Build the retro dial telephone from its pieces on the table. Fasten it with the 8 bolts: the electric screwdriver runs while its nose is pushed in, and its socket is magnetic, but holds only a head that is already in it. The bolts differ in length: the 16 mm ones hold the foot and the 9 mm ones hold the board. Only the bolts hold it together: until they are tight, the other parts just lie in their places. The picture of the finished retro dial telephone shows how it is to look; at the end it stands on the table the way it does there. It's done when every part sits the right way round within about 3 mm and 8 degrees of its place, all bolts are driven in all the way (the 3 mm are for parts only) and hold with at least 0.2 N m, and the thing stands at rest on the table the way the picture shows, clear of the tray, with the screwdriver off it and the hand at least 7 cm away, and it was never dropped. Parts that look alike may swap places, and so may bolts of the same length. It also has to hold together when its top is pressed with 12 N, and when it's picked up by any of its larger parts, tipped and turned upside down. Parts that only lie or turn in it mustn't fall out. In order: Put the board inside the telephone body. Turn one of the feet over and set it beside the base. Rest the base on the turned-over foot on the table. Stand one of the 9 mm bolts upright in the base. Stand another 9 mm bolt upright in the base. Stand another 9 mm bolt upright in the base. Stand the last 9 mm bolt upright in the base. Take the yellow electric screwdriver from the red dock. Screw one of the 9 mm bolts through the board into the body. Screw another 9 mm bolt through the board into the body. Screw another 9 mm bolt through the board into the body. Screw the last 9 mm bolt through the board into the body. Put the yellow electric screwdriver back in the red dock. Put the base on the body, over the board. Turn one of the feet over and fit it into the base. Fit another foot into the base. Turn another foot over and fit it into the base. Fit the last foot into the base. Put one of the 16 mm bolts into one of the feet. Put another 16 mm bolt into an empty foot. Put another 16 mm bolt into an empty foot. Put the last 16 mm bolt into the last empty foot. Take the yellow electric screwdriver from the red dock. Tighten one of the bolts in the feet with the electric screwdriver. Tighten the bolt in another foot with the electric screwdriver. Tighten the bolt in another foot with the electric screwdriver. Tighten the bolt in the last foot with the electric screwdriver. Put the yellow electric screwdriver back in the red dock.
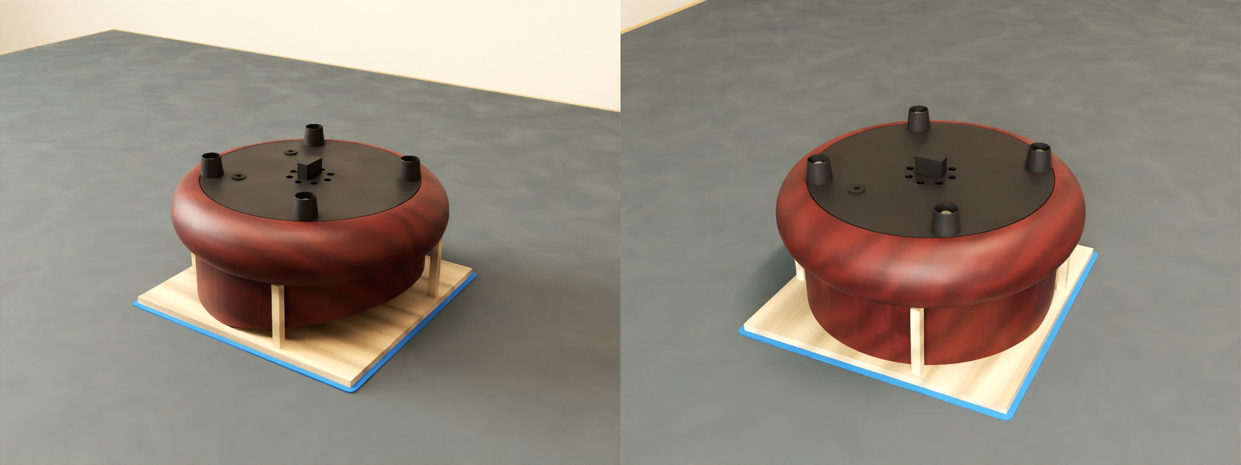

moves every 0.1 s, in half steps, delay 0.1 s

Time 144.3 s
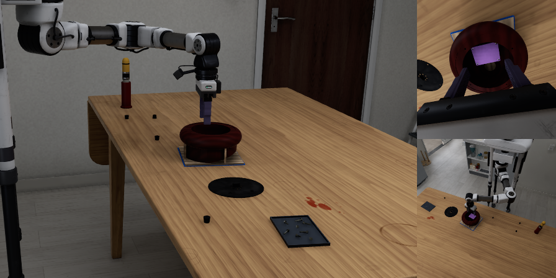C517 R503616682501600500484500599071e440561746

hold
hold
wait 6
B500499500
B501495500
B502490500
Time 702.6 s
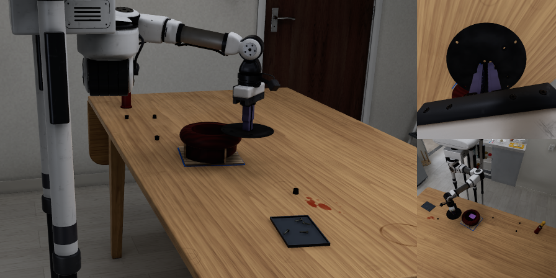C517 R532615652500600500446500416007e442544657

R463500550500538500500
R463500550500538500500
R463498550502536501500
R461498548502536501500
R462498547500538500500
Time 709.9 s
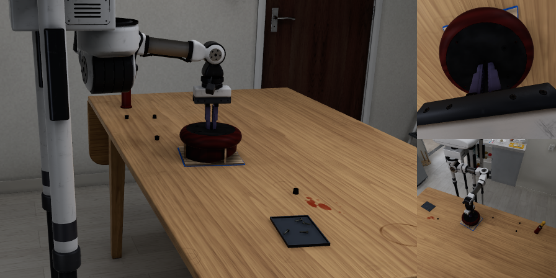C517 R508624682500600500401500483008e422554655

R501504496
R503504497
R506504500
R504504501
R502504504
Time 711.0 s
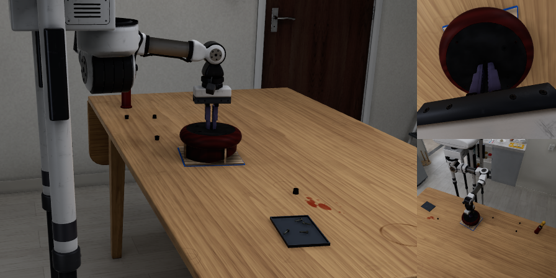C517 R508624682500600500401500483008e422554655

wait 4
Re508454499
hold
hold
R500506500500500500514
R500506500500500500512
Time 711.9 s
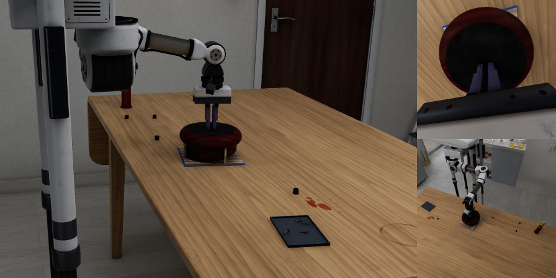C517 R508624682500600500401500483008e423548655

hold
hold
hold
hold
hold
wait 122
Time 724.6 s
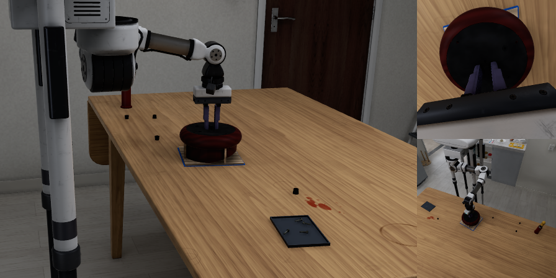C517 R508624682500600500401500483019e424548655

hold
hold
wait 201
R499504502
R499494502
R497482500500500500505
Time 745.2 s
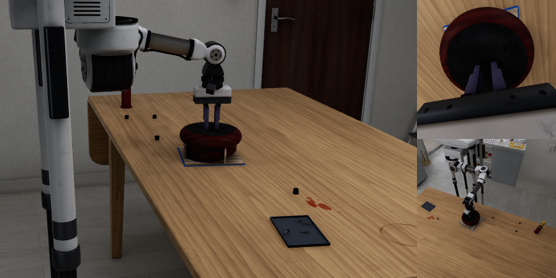C517 R508624682500600500401500483020e423548655

R489472506496492499500
R478472513491484498503
R468480522487474497500
R464488527483468496500
R461492530481466494500
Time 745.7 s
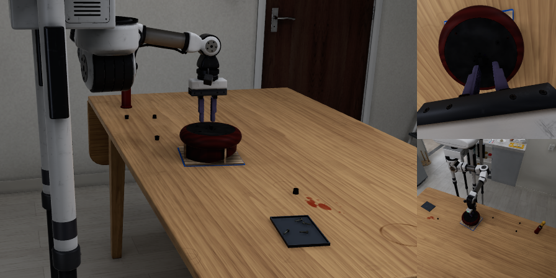C517 R503618686502600493405500469024e419547653

R460494531482466493500
R460496531484466491500
R461496530485466490505
R461498530485468490503
R463498531485468490500
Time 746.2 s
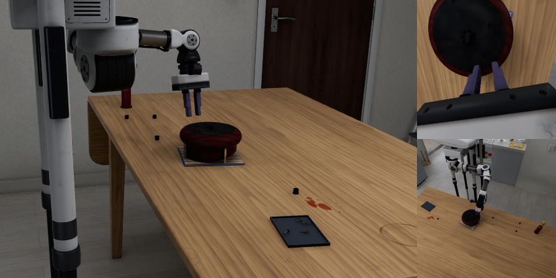C517 R492617694515597480419501441023e411552651

R464496532486466488500
R464496532488466487500
R464500532488466487500
R466502534489466485500
R467508535490466484500
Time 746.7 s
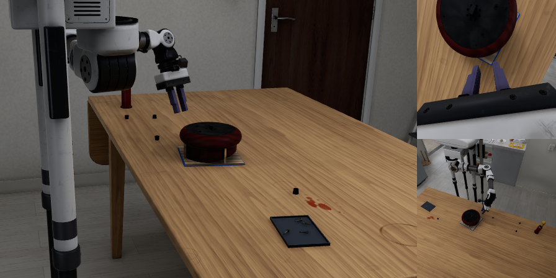C517 R482616702533591476441500419026e404558647

R464510535490466484500
R463518534492468485500
R461526535493468483500
R463538537494466482500
R463546537494466482500
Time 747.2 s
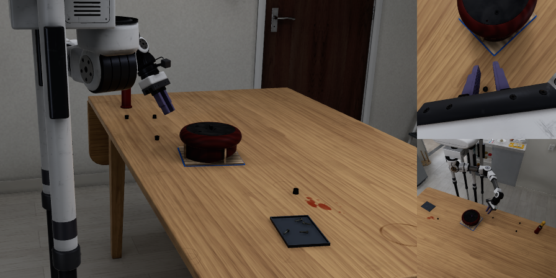C517 R472621712553583483468500405026e397567642

R466552537496466483500
R467556538499468483500
R471554530499474486500
R475550523499480489500
R487538512500488494500
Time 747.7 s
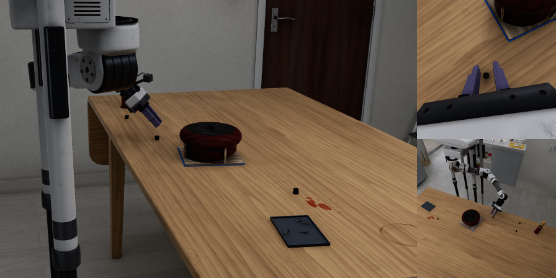C517 R464635720568574497495500400026e395580638

R495528503
R500514500
R500506500
hold
hold
hold
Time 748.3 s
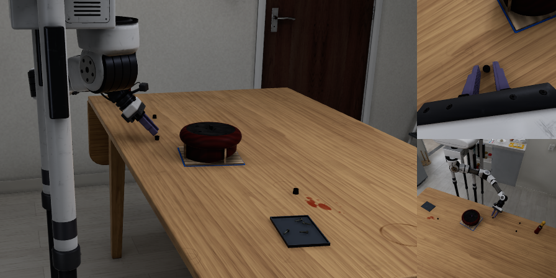C517 R462640721569573499499500400026e395582637

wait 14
R502504501
R502510501
R502516501
R499518502
R500516500
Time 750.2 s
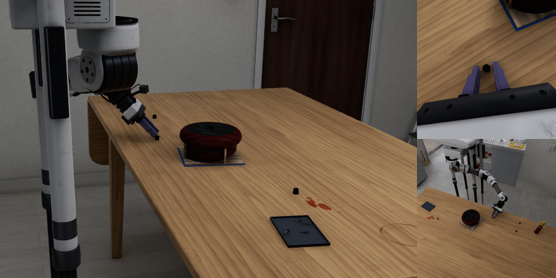C517 R463643722569573499499500400026e396583637

R502514501
R502508501
hold
R500500500501498498484
hold
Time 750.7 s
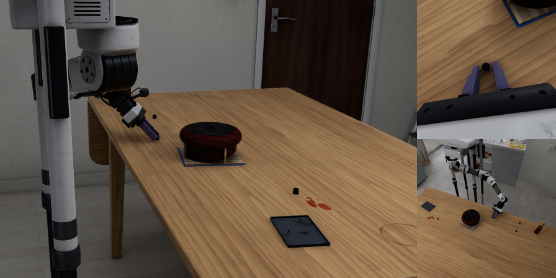C517 R463644722569572500499500400026e396584637

R500500500500500500500
hold
hold
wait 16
R500500500500500503500
R500498500500500506500
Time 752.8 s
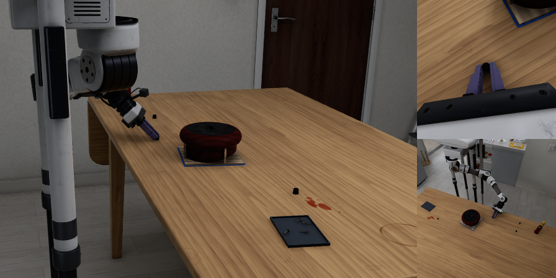C517 R463645722568573500499500400015e396584637

R500496500500500513500
R499496502500500524500
R499496502501500533500
R499496502501500535500
R498498499500500537500
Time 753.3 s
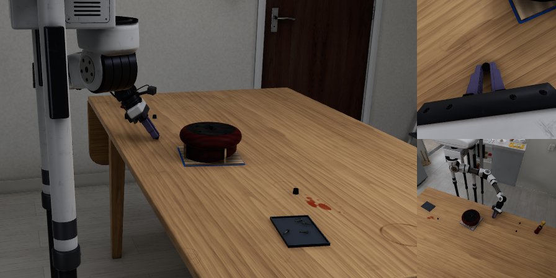C517 R463643722551586500499500400015e397575641

R498500499501500538500
R497498500501500538500
R499498502500500540500
R500498500500500540500
R500498500501500538500
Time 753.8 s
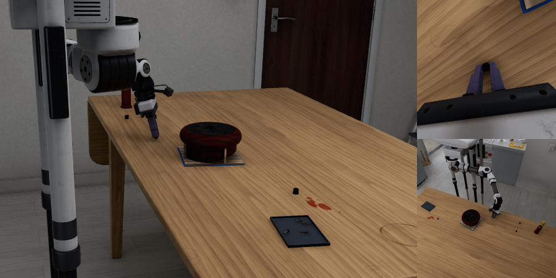C517 R462643722518598500499500400015e406562648

R500498500501500538500
R503500500500500540500
R501500498500500540500
R500500500501500538500
R500502500501500538500
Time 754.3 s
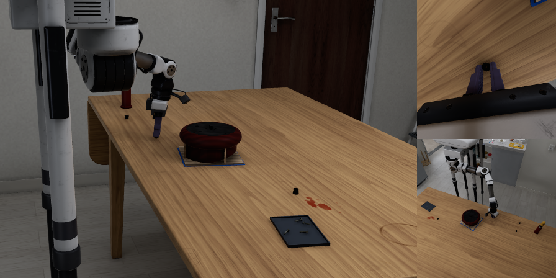C517 R462643722483598501499501400015e421554654

R500502500500500540500
R500504500500500540500
R500504500501500538500
R501504498501500538500
R500504500501500535500
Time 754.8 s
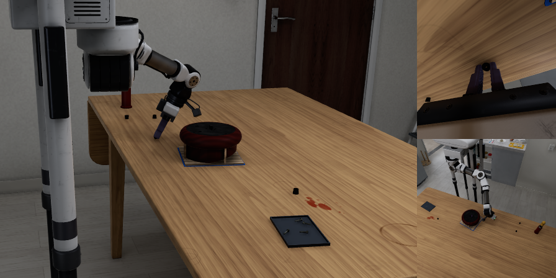C517 R462644722449586501499501400015e439555658

R500504500501500530500
R500502500500500521500
R501502498501502511515
R501502498500502503509
R500500500500500500500
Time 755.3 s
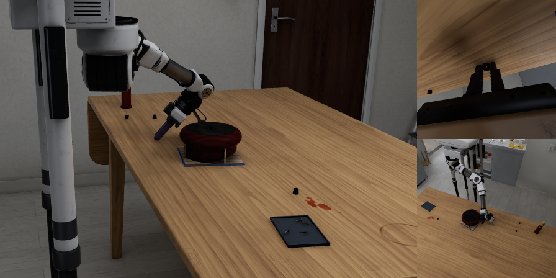C517 R463645722436577502498501400023e448559659

hold
hold
hold
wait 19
R500500500500500497500
R500500500499500492500
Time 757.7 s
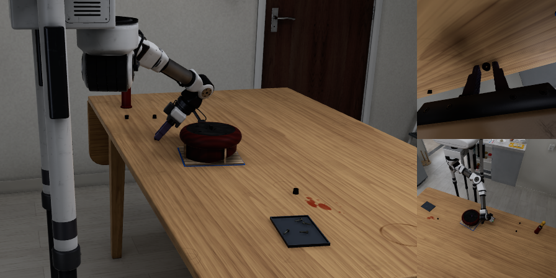C517 R463645722437577501499501400024e448559659

R499498502500500482500
R500498500499500473500
R500498500499500467500
R500498500499500465500
R497496500499500462500
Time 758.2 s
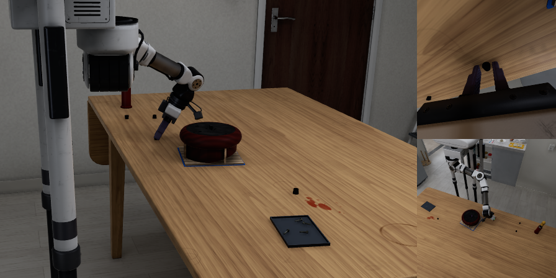C517 R463644722457590501499501400024e435554658

R497496500499500462500
R498498499499500462500
R500500500499500462500
R500500500499500462500
R500498500499500462500
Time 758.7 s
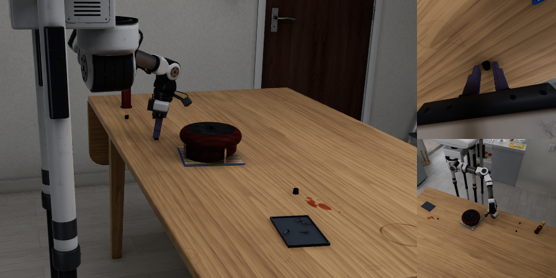C517 R462643722491600501499501400024e417555653

R498498499499500462500
R497498500499500462500
R499498502499500462500
R500500500499500462500
R500502500499500462500
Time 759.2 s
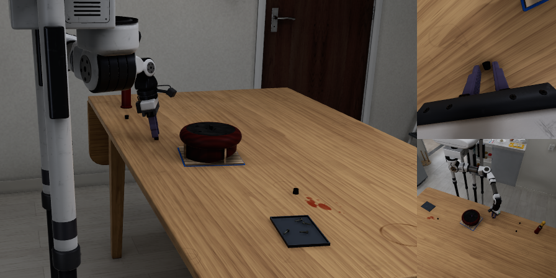C517 R462643722525597500499500400024e403563646

R502502501499500462500
R503500500499500462500
R501500498500500463500
R500502500501500462500
R500502500500500460500
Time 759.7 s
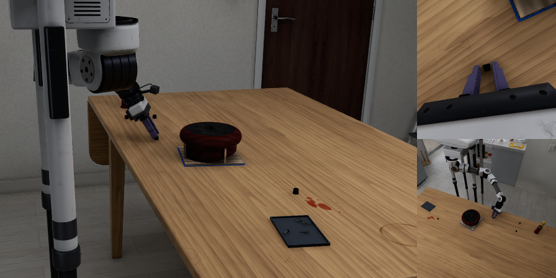C517 R462643722557582500498501400024e396577640

R500502500499500462500
R500502500497500463500
R501502498499500465500
R501502498499500467500
R500502500500500476500
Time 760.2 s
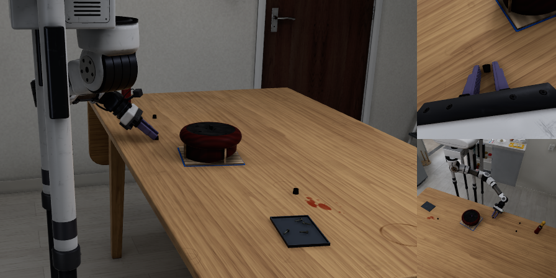C517 R462644722581559499498500400024e398590636

R500502500499500486500
hold
hold
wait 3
R500500500501500498500
hold
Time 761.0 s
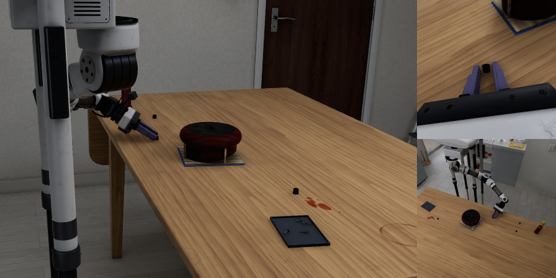C517 R462644722584554499498500400024e399593635

hold
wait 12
R502500501
R503502503
hold
hold
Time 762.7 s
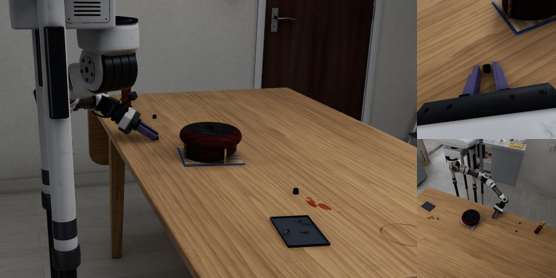C517 R463644722584554499498500400024e399593636

R500500500500500500486
hold
hold
hold
hold
hold
R500500500500500500496
R500500500500500500505
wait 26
Re498508499
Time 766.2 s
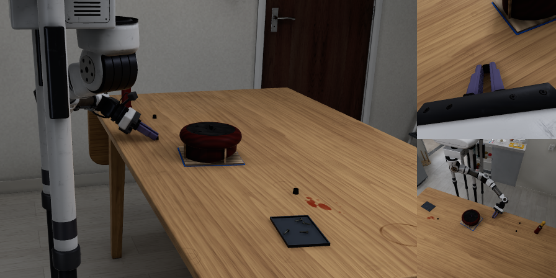C517 R463644722584554499498500400014e399593636

Re504520495
Re509530492
Re514530493
R500498500e514526493
R500488500
